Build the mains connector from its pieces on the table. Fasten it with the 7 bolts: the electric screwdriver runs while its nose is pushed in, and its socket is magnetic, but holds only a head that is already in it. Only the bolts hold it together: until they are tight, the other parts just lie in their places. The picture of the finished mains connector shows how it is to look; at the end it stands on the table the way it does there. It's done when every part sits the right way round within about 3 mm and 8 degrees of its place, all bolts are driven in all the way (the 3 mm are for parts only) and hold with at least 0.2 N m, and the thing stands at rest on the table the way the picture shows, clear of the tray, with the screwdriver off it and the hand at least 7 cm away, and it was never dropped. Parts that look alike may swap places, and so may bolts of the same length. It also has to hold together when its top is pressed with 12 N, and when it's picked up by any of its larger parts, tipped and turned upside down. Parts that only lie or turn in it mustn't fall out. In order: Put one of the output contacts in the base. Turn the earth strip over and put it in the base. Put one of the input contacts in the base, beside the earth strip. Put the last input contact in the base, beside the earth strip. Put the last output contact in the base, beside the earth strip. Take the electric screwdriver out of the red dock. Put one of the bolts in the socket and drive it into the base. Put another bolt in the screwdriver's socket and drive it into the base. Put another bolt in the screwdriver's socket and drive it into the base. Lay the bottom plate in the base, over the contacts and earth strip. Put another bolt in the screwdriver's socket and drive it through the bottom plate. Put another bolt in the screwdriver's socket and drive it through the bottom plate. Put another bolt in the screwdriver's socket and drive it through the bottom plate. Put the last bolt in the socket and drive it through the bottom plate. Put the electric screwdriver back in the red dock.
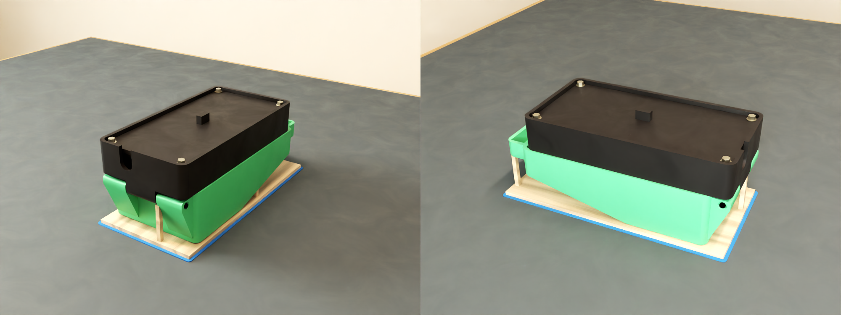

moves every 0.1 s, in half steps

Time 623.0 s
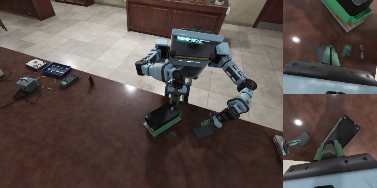C545 R554680405498598480401500512029e499652466 L610728394435575509520505598003e695681447

R600482499500492500500 L504470524511496547500
R603484498500492500500 L506468524512498549500
R602484496499494498500 L507466521511498552500
R601482497499494498500 L507468521510498550500
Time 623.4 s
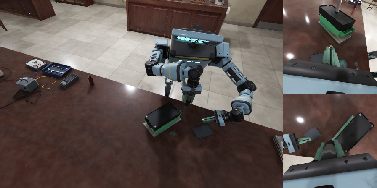C545 R576676404499598480400501507029e516648460 L611721399412546512516503599003e703690454

R601482499500492500500 L507470521511498547500
R602482501498492501500 L502472521511498541500e515546524
R602484501498492501500e595480499 L497478519508500536500
R592488498500494500500 L489484515505500528500
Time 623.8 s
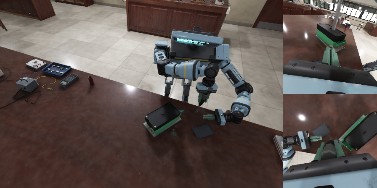C545 R598673403500598480400500501029e536644458 L611715403403517514514500599003e707700460

R577492498499494498500 L480488510503500518500
R552504500 L479496507
R524510501 L480502504501500502500
R506508500 L486502504
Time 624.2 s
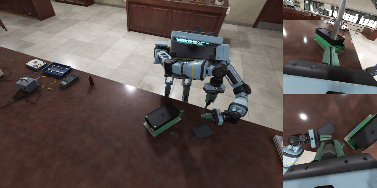C545 R608674403501598480400501499029e548643459 L607714405402512514514500599003e705703461

R500504500
hold
hold
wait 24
R500508500
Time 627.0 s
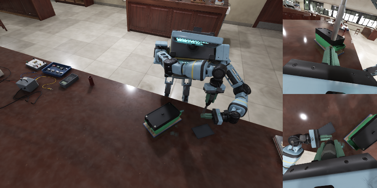C545 R608674403501598480400501499029e548643458 L607714405402512514514500599003e705704461

R498518501
R498522501
R500518500
R500512500
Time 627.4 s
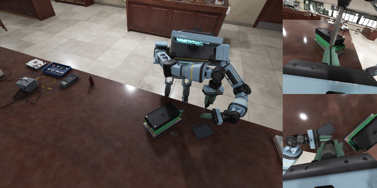C545 R608679403501598480400501499029e547646458 L607714405402512514514500599003e705704461

R500508500
R500506500
R500506500
R500508500
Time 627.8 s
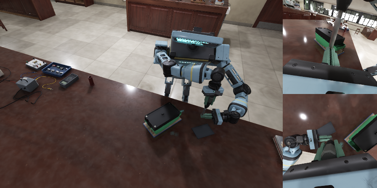C545 R608680403501598480400501499029e546647457 L607715405402512514514500599003e705704461

R502510499
R500510500
R500510500
hold
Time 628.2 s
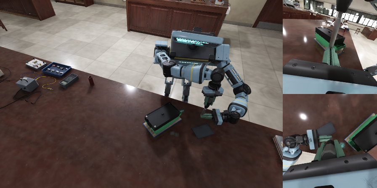C545 R608681403501598480400501499029e546647457 L607715405402513514514500599004e705704461

R500508500
hold
hold
hold
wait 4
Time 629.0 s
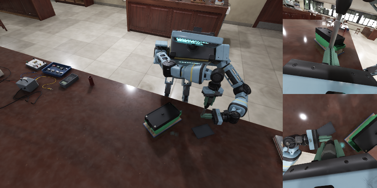C545 R608681403501598479400501499029e546647457 L607715405402512514514500599002e705704461

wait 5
R500504500
R500502500
R500498500 L500498500501500502514
R502498499
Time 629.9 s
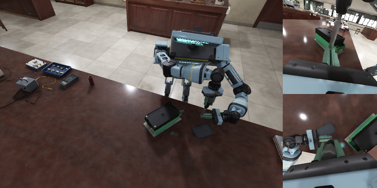C545 R608681403501598479400501499029e546647457 L607714405402512514514500599010e705704461

R502498499 L500500500500500500500
hold
hold
hold
hold
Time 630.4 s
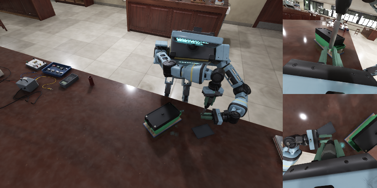C545 R608681403501598480400501499029e547647457 L607714405402512514514500599016e704704461

hold
L500500500
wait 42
R500496500 L504500500
R500490500 L511498500
R500482500 L525496498499500498500
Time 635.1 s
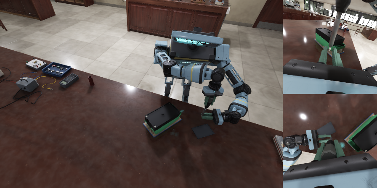C545 R608680403501598480400501499029e547647457 L609714405402512514514500599016e705704461

R498474501 L542496497498500496500e521480509
R487474505500498500500 L553492502494500490500
R470478512500494500500 L553488508488502477500
R445492519500490500500 L545490518483504464500
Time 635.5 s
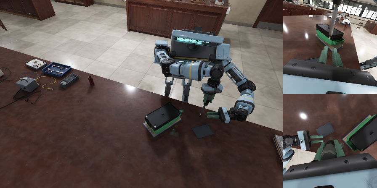C545 R604675405502598479400501495029e543644458 L620712406404525514515505599016e712697463

R427500522500488500500 L536486524479506455500
R413510526501486502500 L533486527477508451500
R407512532501484502500 L534484529476510449500
R407514537500484500500 L537482530476512447500
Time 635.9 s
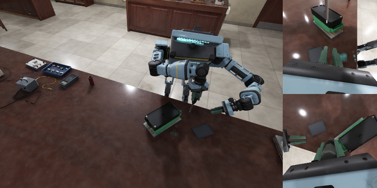C545 R585677411503598479401500485029e522647458 L627709412421560511525515596016e720684464

R412512539500484500500e400512525 L538482529476514443500
R426516531503486501500e418504528 L538480528479516444500
R448522520503490501500 L539478525481516445500e495454483
R470528511e466516512 L539484527486518445500
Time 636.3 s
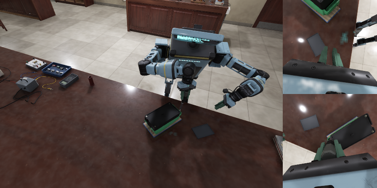C545 R571681416505598480403500476029e504650464 L634705417449585507540517590016e721670462

R486522504500498500500 L540480529486518447500e485468476
R497502499e493494503 L538466528485520450500
L537478532490520446500
L530472520492516456500
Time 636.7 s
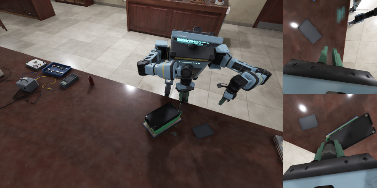C545 R570684417506598480403500475029e502651464 L644699423491600501559505581016e717663457

L519484514497510471500
L510494509498506486500
hold
hold
L500498500
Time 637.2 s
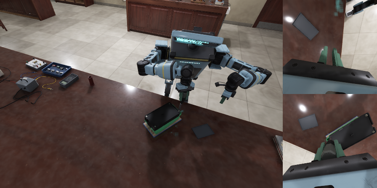C545 R570684417506598480403500475029e502651464 L646698425500600499562500579016e715661456

hold
hold
hold
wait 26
R500502500
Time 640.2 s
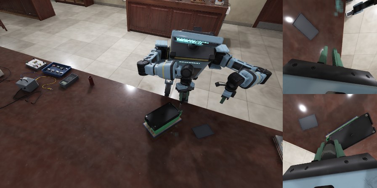C545 R570684417506598480403500475029e502651464 L646698424500600500562500579016e714661456

R500508500
R499512498
R499510498
R500506500
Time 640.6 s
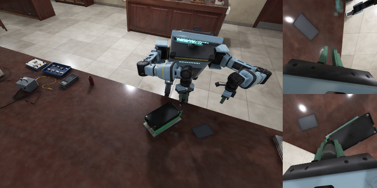C545 R570686416505598480403500475029e502652464 L646698424500600500562500579016e714661456

R501504502
R500504500
hold
R500498500
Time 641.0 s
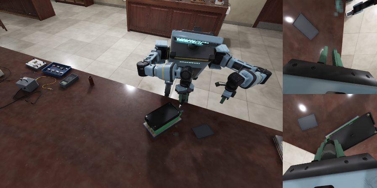C545 R570687416506598480403501475029e502653464 L646698425500600500562500579016e714661456

hold
hold
R500502500
R500508500
R500512500
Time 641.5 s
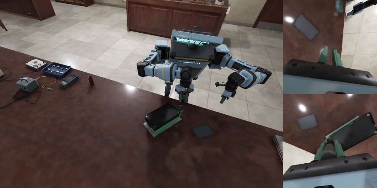C545 R570688417506598480403500475029e501653464 L646698425500600499562500579016e714661456

R500512500
R500512500
R500512500
R500514500
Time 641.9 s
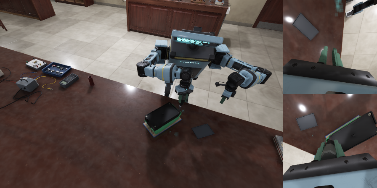C545 R570690417506598479403500475029e501654464 L646698425500600499562500579016e714661456

hold
hold
hold
hold
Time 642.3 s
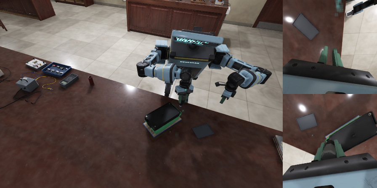C545 R570690417506598479403500475029e501654464 L646698425500600499562500579016e714661456

R499512498e501514497
Le500496500
R499512498
hold
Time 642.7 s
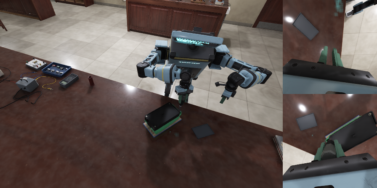C545 R570690417506598480403500475029e501655464 L646698425500600499562501579016e715660456

hold
R500512500
hold
R499512498
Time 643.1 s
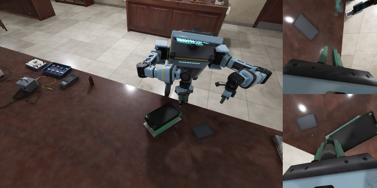C545 R570691417506598479403500475029e501656464 L646698425500600499562500579016e715660456

R499512498
R499514498
hold
hold
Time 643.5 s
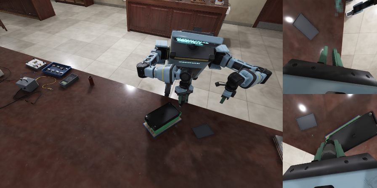C545 R570691417506598480403500475029e501656464 L646698425500600499562500579016e715660456

hold
hold
R500512500
hold
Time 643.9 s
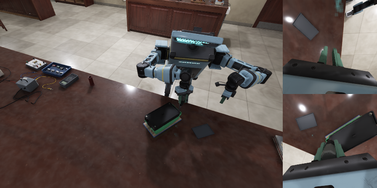C545 R570691417506598480403500475029e501656464 L646698425500600499562500579016e715660456

R499514498
hold
hold
hold
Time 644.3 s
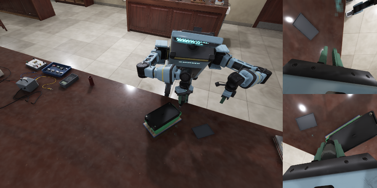C545 R570692417506598480403500475029e501656464 L646698425500600499562500579016e715660456

hold
R500512500
hold
R499514498
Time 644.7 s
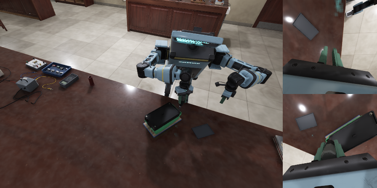C545 R570692417506598479403500475029e501656464 L646698425500600499562500579016e715660456

hold
hold
hold
hold
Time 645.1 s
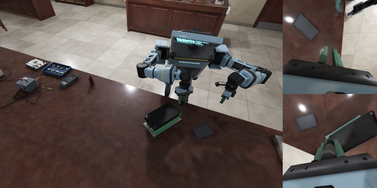C545 R570692417506598480403500475029e501656464 L646698425500600499562500579016e715660456

hold
hold
hold
R500514500
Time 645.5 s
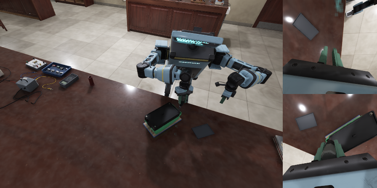C545 R570692417506598480403500475029e501656464 L646698425500600499562500579016e715660456

hold
hold
hold
hold
